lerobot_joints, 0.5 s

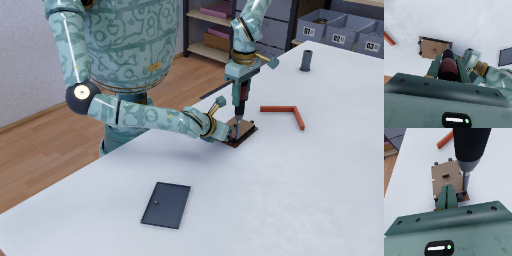R joints 46 25 -64 77 -93 54 -87, 469 9 801, 0 84 -54, 100 0 0, 2. L joints 98 8 -106 78 -112 90 42, 507 11 928, 0 0 -100, 0 -100 0, 34. Torso joints 331. Base. Camera 1022 -779 1446, -55 62 -55, 75 67 0
{"right_j1.pos": 45.9, "right_j2.pos": 25.0, "right_j3.pos": -64.5, "right_j4.pos": 76.6, "right_j5.pos": -93.5, "right_j6.pos": 54.3, "right_j7.pos": -87.2, "right_grip.pos": 2, "left_j1.pos": 98.2, "left_j2.pos": 8.4, "left_j3.pos": -105.7, "left_j4.pos": 77.6, "left_j5.pos": -111.8, "left_j6.pos": 89.6, "left_j7.pos": 42.3, "left_grip.pos": 31, "t1.pos": 331.1, "forward.pos": 0.0, "left.pos": 0.0, "turn_left.pos": 0.0}

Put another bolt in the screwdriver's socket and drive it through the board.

{"right_j1.pos": 46.1, "right_j2.pos": 26.4, "right_j3.pos": -64.4, "right_j4.pos": 78.3, "right_j5.pos": -93.6, "right_j6.pos": 54.7, "right_j7.pos": -86.4, "right_grip.pos": 0, "left_j1.pos": 103.3, "left_j2.pos": 9.4, "left_j3.pos": -103.9, "left_j4.pos": 79.5, "left_j5.pos": -109.4, "left_j6.pos": 93.7, "left_j7.pos": 40.7, "left_grip.pos": 22, "t1.pos": 331.2, "forward.pos": 0.0, "left.pos": -0.1, "turn_left.pos": 0.0}
